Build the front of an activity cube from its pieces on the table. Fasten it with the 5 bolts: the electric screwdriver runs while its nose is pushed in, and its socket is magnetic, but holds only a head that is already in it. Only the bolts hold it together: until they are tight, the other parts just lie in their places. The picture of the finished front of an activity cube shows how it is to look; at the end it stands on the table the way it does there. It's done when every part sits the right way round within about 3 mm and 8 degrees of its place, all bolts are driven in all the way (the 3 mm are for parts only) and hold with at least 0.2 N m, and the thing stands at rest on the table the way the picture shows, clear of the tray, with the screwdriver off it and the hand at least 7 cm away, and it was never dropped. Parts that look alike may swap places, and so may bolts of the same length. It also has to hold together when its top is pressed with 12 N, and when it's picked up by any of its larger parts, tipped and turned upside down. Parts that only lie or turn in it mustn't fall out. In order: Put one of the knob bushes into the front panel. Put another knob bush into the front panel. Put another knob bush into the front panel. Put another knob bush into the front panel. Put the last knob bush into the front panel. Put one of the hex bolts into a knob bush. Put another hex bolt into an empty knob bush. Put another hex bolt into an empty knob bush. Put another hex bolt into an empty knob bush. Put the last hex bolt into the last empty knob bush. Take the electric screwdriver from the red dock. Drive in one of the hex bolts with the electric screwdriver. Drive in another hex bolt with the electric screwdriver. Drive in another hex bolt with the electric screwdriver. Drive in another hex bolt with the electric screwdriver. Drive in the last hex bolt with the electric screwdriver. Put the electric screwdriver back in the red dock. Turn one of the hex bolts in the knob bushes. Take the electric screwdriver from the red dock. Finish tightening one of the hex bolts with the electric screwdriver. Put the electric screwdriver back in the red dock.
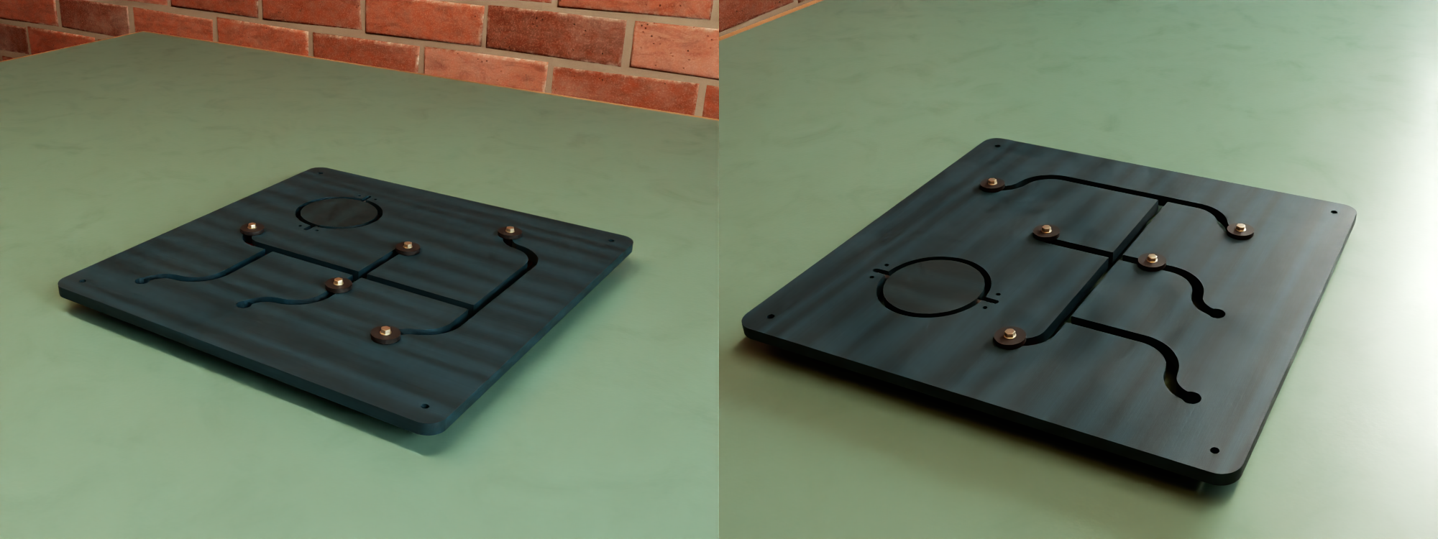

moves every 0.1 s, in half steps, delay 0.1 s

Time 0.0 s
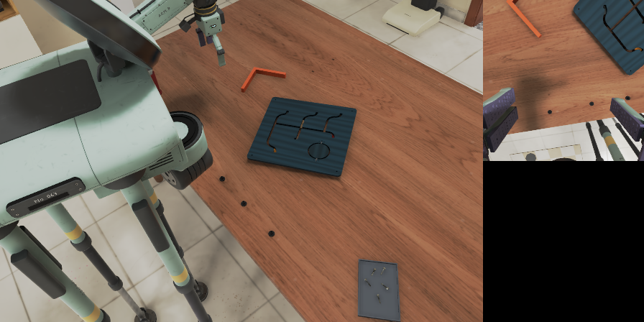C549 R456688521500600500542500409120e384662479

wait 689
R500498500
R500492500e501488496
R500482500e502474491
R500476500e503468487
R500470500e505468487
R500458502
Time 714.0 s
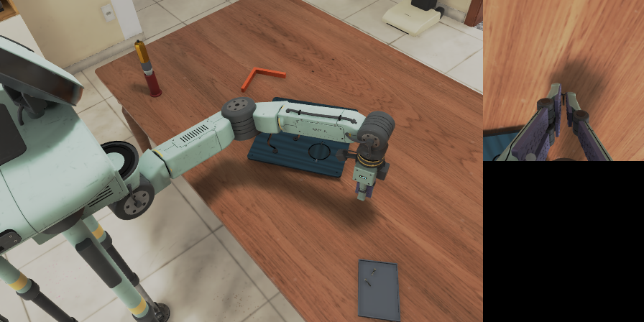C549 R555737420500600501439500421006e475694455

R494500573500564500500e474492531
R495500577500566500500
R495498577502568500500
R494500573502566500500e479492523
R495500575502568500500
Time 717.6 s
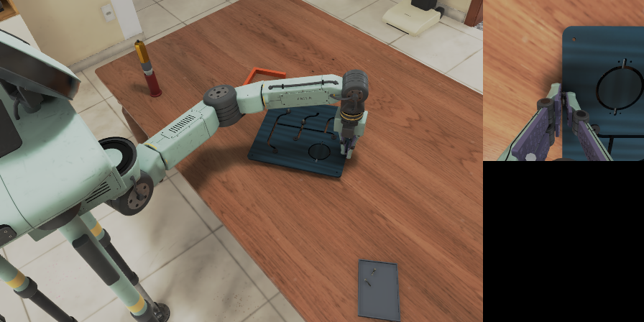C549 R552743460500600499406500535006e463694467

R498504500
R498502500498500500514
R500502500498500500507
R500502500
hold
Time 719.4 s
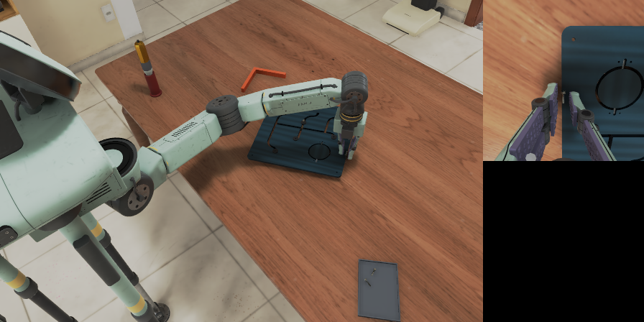C549 R552742460501600505406500535016e464701466

R497494488555500479500
R495496489559500478500
R495498489559500478500
R495500489559500478500e509484496
R495500489561500478500
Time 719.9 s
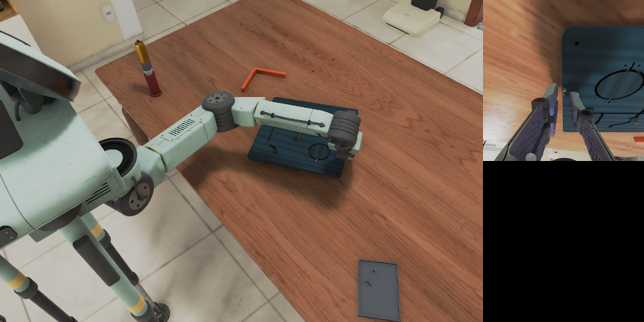C549 R551740457519584550406500535016e461700469

R496500491559500480500
R498502490557500481500
R498508490549500483500
R499514494534500486500
R499512496519500494500
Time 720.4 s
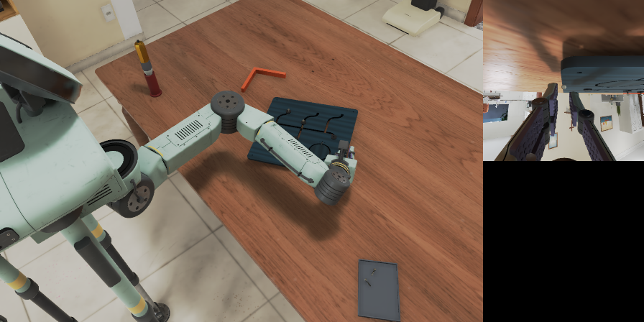C549 R550741454532543585406500535016e467698464

hold
hold
hold
hold
hold
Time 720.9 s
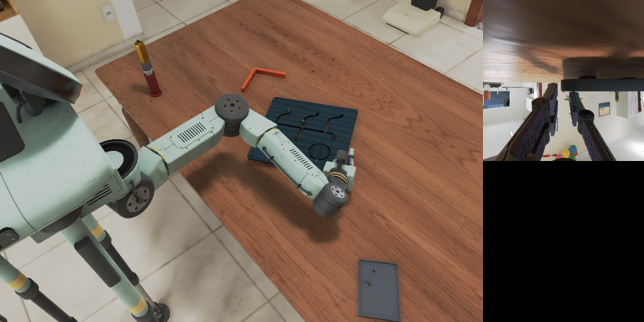C549 R550742454533535588406499535016e468699462

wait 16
R500502502
R502506508502500498500
R502508510502502498500
R502508510
R501504506
R501502504
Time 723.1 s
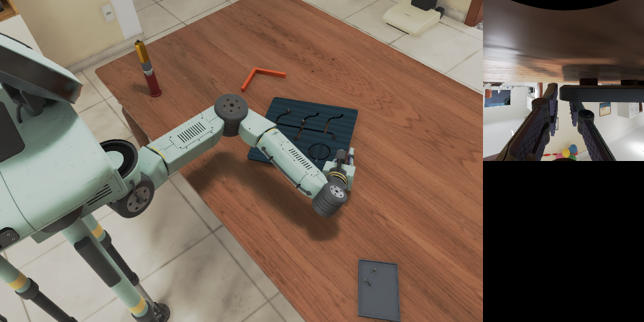C549 R551744456534534588407500536016e467699463

R500502502500500500484
hold
hold
hold
hold
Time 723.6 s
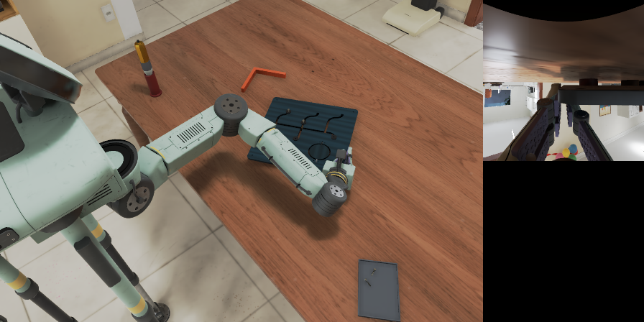C549 R551744456534534588407500536007e467699463

hold
hold
hold
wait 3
Re488544503
hold
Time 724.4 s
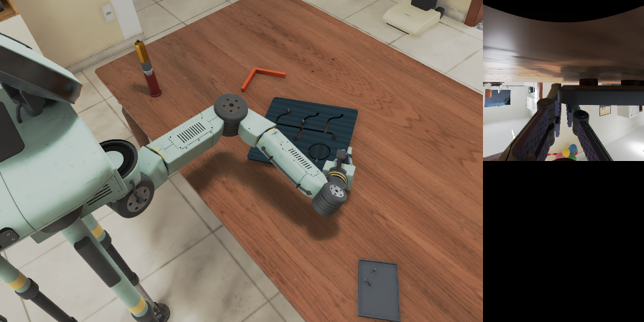C549 R551744456534534588407500536006e467699463

hold
hold
hold
hold
hold
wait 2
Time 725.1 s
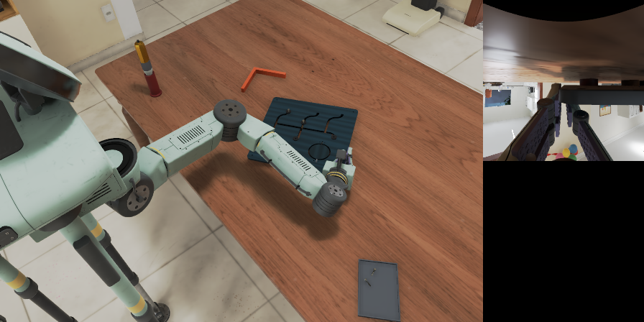C549 R551744456534534588407500536006e466705463

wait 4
R500500502
R500494502
R500484502
R496472501496500501500
R489466507489500505500
R473462518472500511500
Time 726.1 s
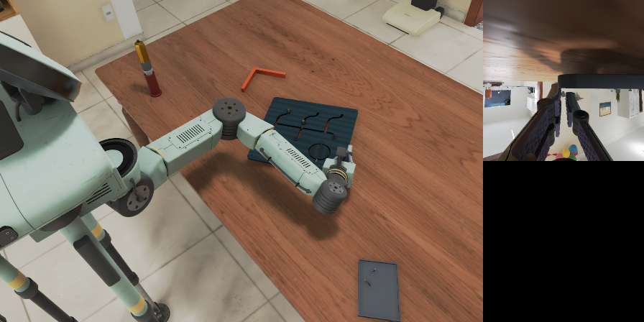C549 R550741456534535587407500536006e465703464

R460466530455498517500e444466550
R449474536445500521500e432442554
R447482537442500524500e428430551
R445488539440500524500e424448546
R445492539438500524500
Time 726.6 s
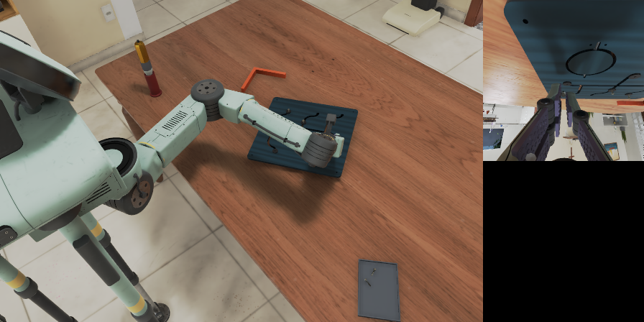C549 R539733464524574563407500536006e447690478

R446496541438500524500e435490531
R448498543440498524500e446488523
R449496545442498524500e456494516
R448502543441500522500e466494512
R452512542443500521500e477498507
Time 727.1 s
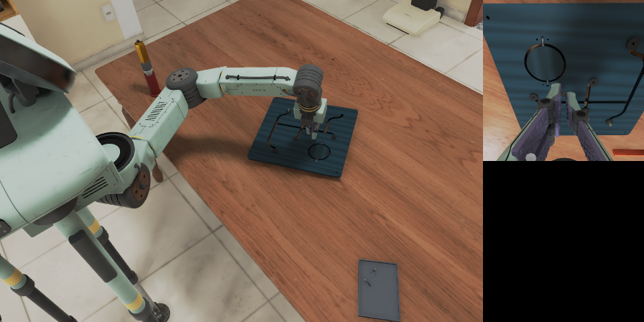C549 R526731474507598519407499536006e435688483

R459518536451500519500e491496504
R470532523464500514500
R483534514481500508500
R491522506493500504500
hold
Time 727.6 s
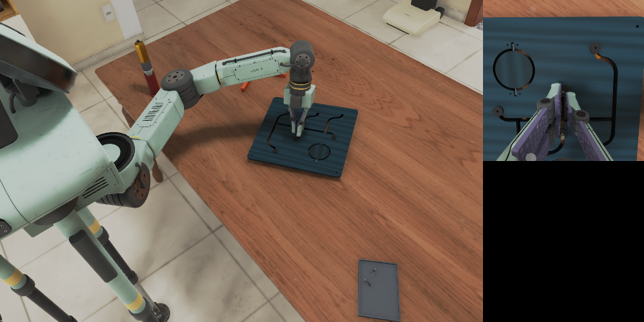C549 R516737482492598480407500536006e432690484

hold
hold
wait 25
R500502498
R500504498500500502500
R500504500
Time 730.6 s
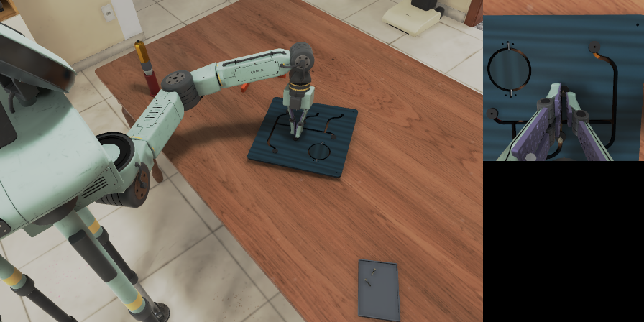C549 R516739482492598480407499536006e432691484

R500504500
hold
R500504500
R500504500
R500504500
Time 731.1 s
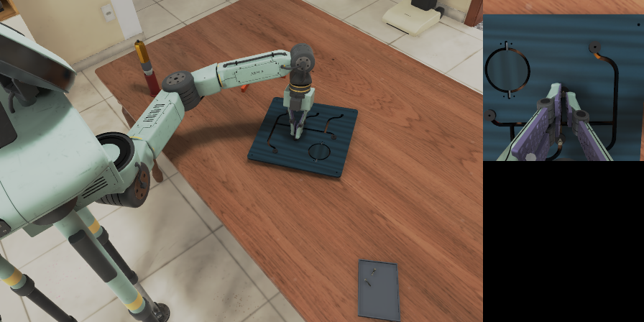C549 R516740482491598480407499536006e432691484

R500504500
hold
R500504500
hold
R500504500
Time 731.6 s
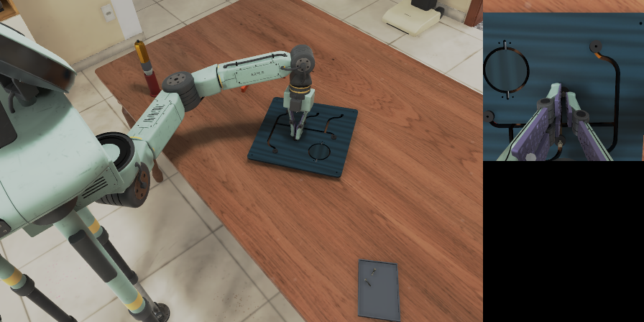C549 R516741482491598480407499536006e432692484

R500504500
R500504500
R500504500
hold
R500504500
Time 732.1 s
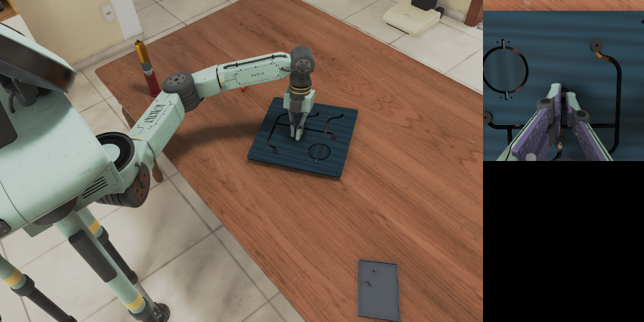C549 R516742482491598480407499536006e432693484

R500504500
hold
hold
hold
hold
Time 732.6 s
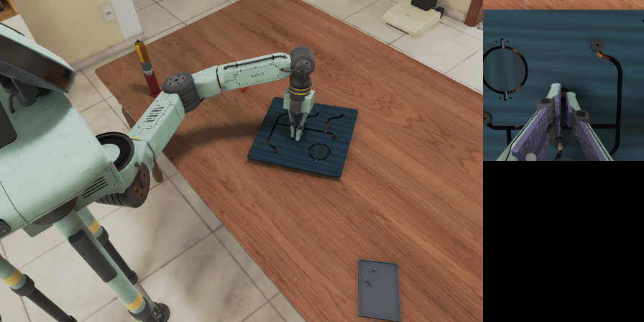C549 R516742482491598480407499536006e432693484

hold
Re533632464
hold
hold
hold
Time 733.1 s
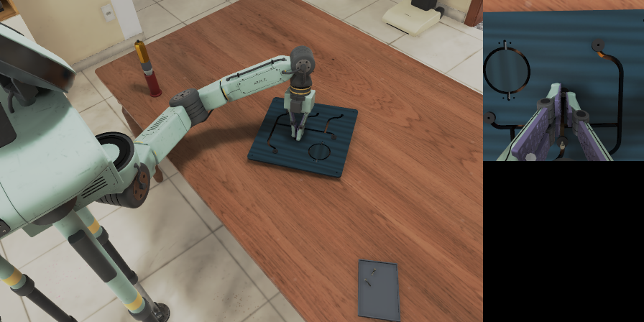C549 R516742482491597479407499536006e436709480

hold
hold
hold
R500502500
hold
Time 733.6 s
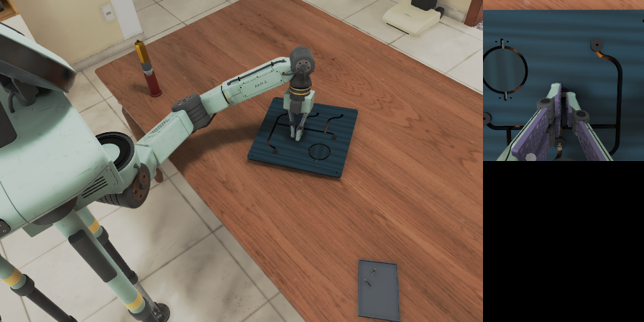C549 R516742482491598480407499536006e436709479

hold
hold
R500502500500500500515
R500502500500500500508
hold
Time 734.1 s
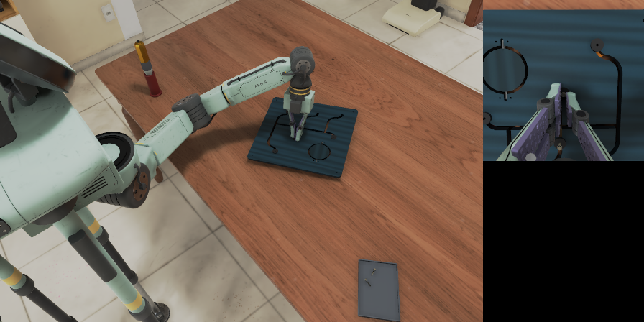C549 R516742482491598480407499536007e436709480

hold
hold
hold
hold
hold
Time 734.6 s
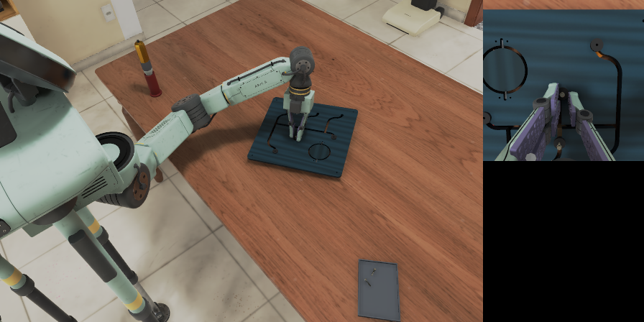C549 R516742482491598480407499536013e436709480

hold
hold
hold
hold
hold
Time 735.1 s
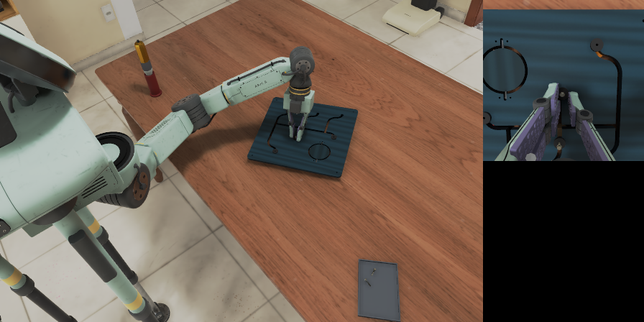C549 R516742482491598480407499536013e436709480

hold
hold
hold
hold
hold
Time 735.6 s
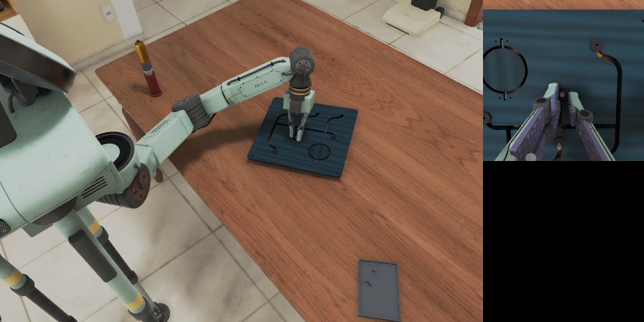C549 R516742482491598480407499536013e436709480

hold
hold
hold
hold
hold
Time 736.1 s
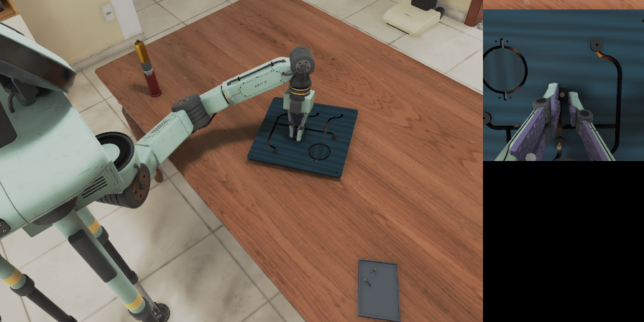C549 R516742482491598480407499536013e436709480

hold
hold
hold
hold
hold
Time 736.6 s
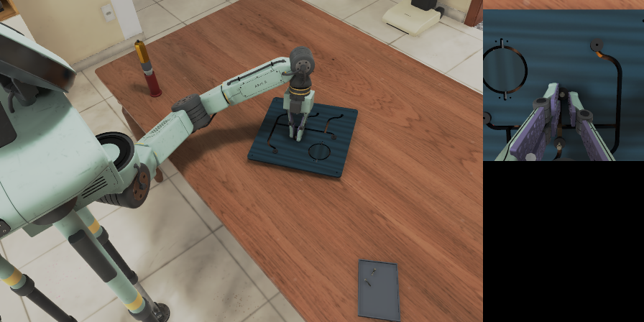C549 R516742482491598480407499536013e436709480

hold
hold
hold
hold
hold
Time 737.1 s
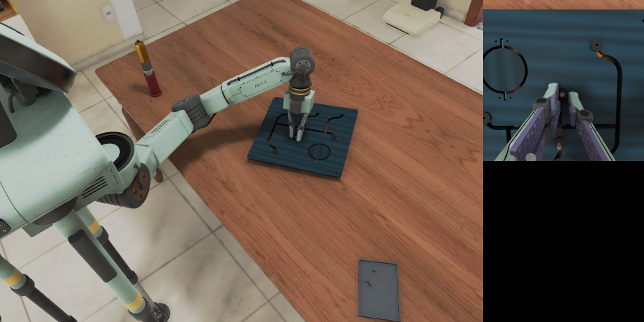C549 R516742482491598480407499536013e436709480

hold
hold
hold
hold
hold
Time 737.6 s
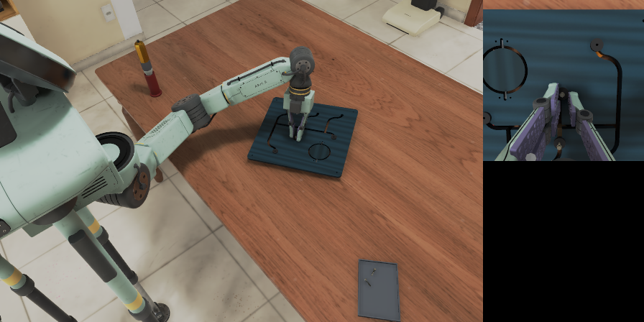C549 R516742482491598480407499536013e436709480

hold
hold
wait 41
R500500500
R500490500
R502478498500498500500e499476506
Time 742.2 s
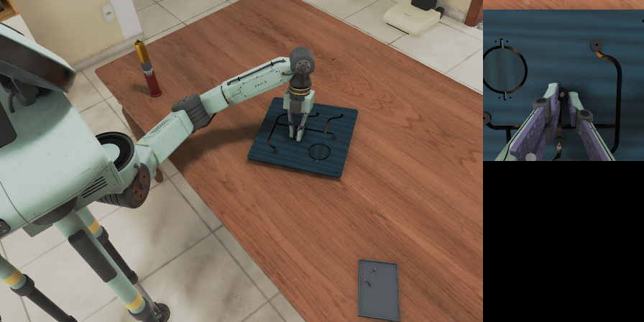C549 R516742482491598480407499536014e436709480

R506468488500492500500e496464511
R510468473502480500500e492462512
R516476445502460500500e487464513
R521484423504444499500e483456514
R523492413504438499500e486456511
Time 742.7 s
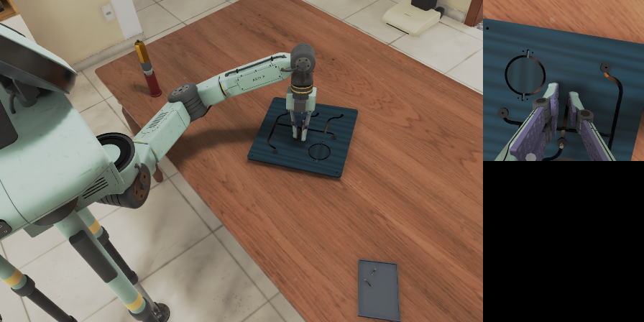C549 R519735474496598480401498515014e435701482

R525496412504436499500
R527500412502436500500e513496495
R529502409502436500500
R529502409502436502500
R527504412503436503500
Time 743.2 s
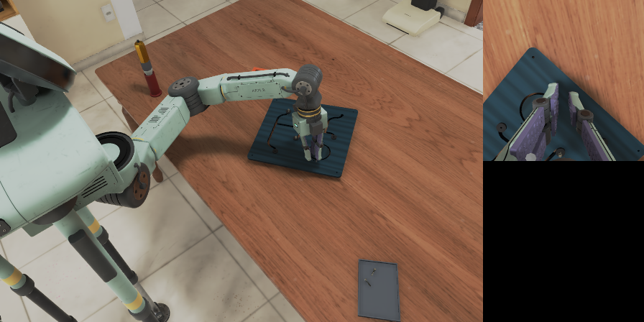C549 R525734450506599485409499458014e436695482

R529500409503434503500e547490481
R528500407504434501500
R527500410503436503500
R529500409501436504500
R531500409501434504500e568486456
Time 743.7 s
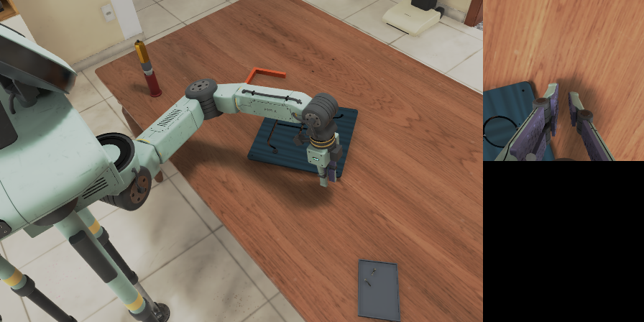C549 R533735426509599493448499414014e450694476

R531500409503434503500
R531498409501436504500
R531500409499436504500
R531500413499436504500e565488436
R533502410499436504500
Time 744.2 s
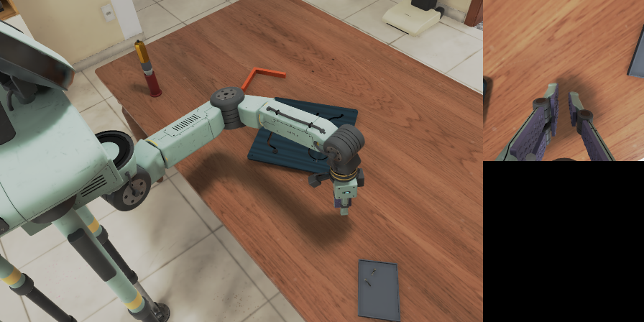C549 R542735399506600500511500401014e472691458

R532502408499436504500
R532502408498436502500
R531502411498436502500e548494421
R529506411497438503500
R528516418497442503500
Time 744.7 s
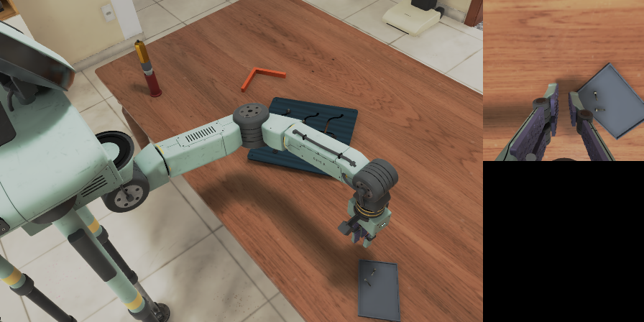C549 R550735377502600502561500421014e484690441

R524528433498450500500
R517534457498468500500
R508536480498484498500e505512485
R503522495
R502506500
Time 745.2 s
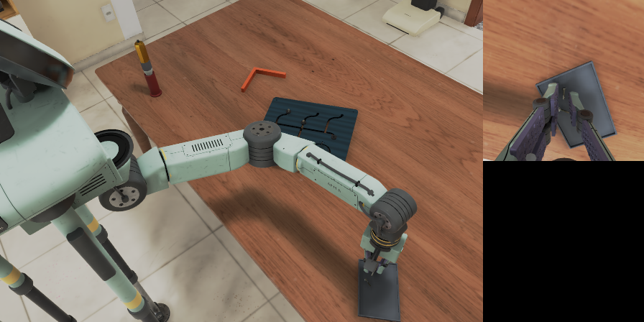C549 R554743365500600501583500444014e490693427

R500500500500500500500
R500500500
hold
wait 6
R500494500
hold
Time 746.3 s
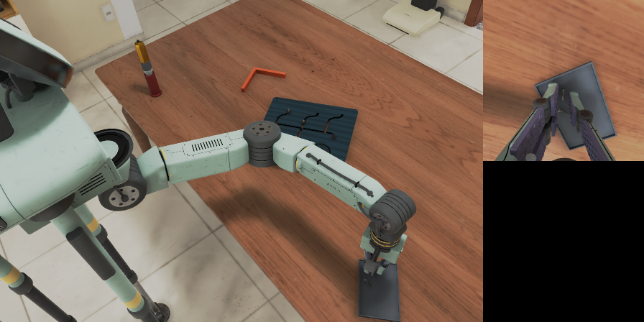C549 R554743365500600501583500444014e490693427

hold
hold
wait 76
R500502500500502500493
R500504498500504500500
R498508498500506500500
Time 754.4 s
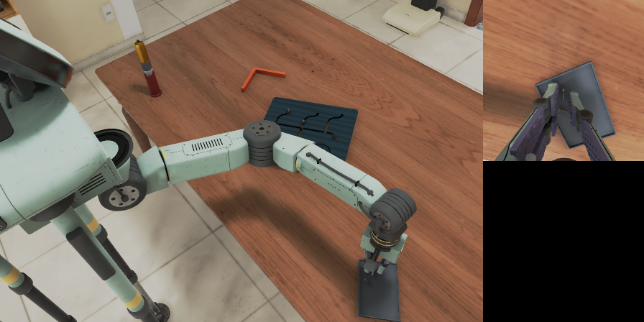C549 R554742365500600500582500443013e490692427

R498510498500506500500
R500512498498504500500
R500510498
R500508500
R500504500
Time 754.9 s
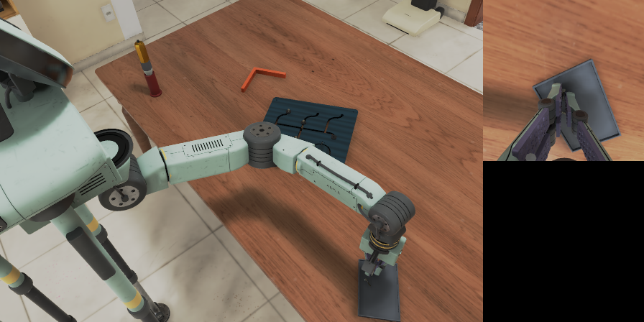C549 R554745364500600500580500440004e490694427

R500502500
R500502500
R500502500
R500502500
hold
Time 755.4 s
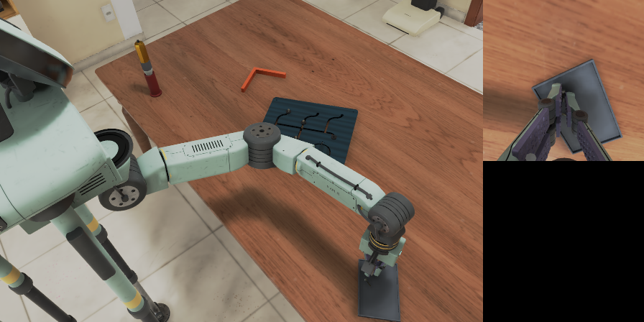C549 R554746364500600500580500440004e490694427

R500502500
hold
R500502500
R500502500
R502502498
R503502497
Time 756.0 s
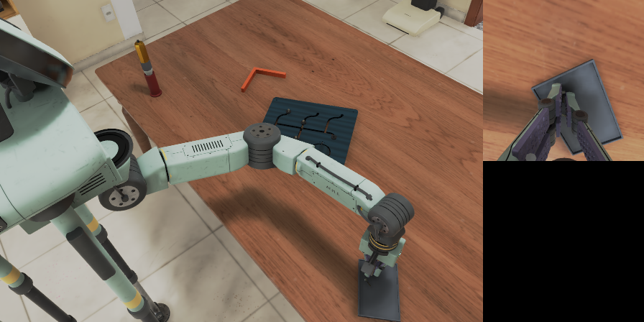C549 R554746364500600500580500440004e490695427

R505502495
R507502494
R505502495
R503502497
hold
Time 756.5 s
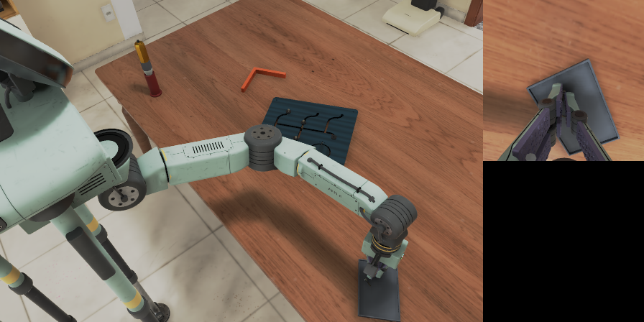C549 R555747363500600500580500440003e490695425

hold
hold
hold
hold
hold
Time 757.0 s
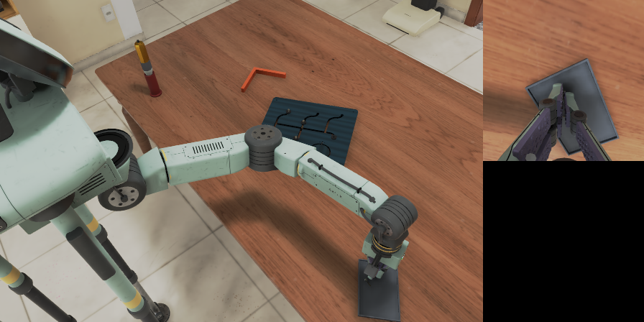C549 R555746363500600500580500440002e490695425

Re482650428
hold
R496514511
hold
hold
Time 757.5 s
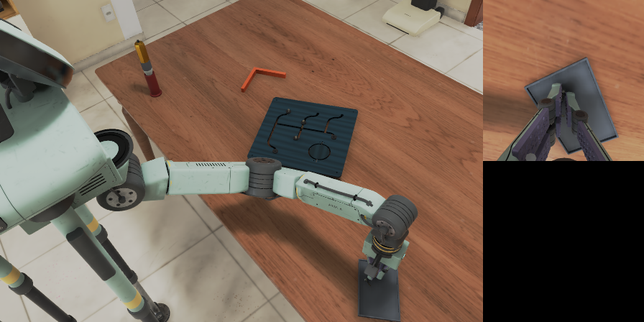C549 R555747362500600499580500440005e488713416

hold
hold
hold
hold
hold
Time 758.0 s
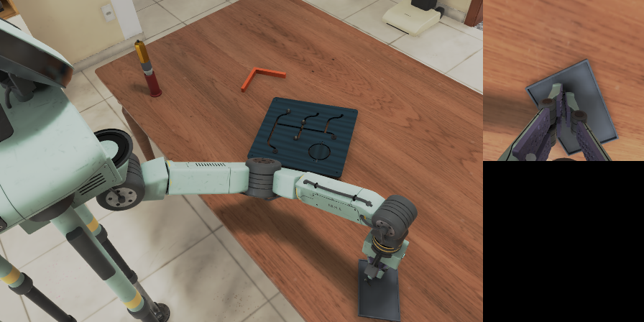C549 R555747363500600500580500440002e488713416

hold
R500502500500500500509
hold
R500498500e503488505
R500492498
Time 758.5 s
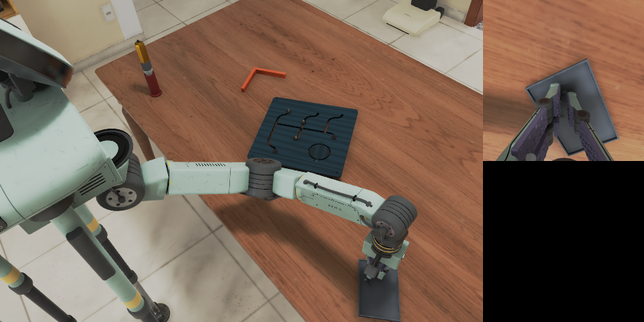C549 R555747363500600500580500440014e488713416

R500488500500500500500e506480509
R500488498
R500486502e504478509
R500490500
R500492500e504482507
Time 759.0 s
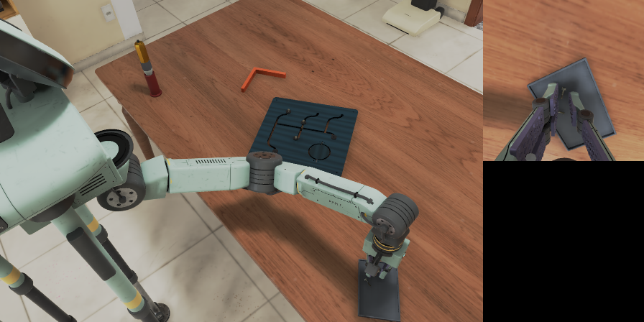C549 R555744362500600500580500440015e489709418

hold
hold
hold
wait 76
R500500500500500500497
R500502500500504500500
